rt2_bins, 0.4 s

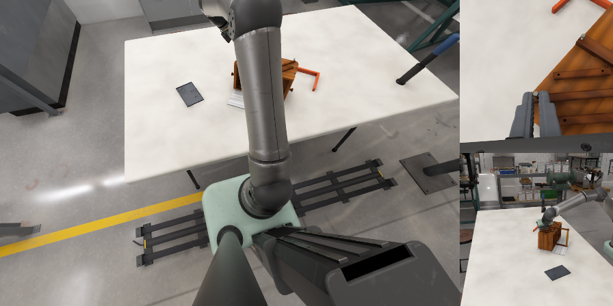R 674 -132 189, 9 -64 -76, -99 -14 0, 6. Base. Camera -11 134 623, 39 -11 -91, -28 -96 0

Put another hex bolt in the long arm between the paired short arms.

0 128 127 126 128 128 128 255 128 128 128
